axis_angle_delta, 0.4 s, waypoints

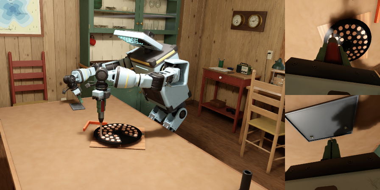R 523 -320 40, -43 4 -90, -9 -100 0, 2. L 638 317 201, 0 -1 -100, -87 -50 0, 32. Base. Camera 1220 1587 719, -54 -79 -29, -84 54 6

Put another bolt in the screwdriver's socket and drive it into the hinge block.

right position: 0.0 0.0 0.0; rotation: 0.95 0.12 0.29 0.1; gripper: 0.0
left position: -0.1 0.0 0.1; rotation: 0.01 0.04 1.00 2.5; gripper: 0.0
base: 0.0 0.0 0.0
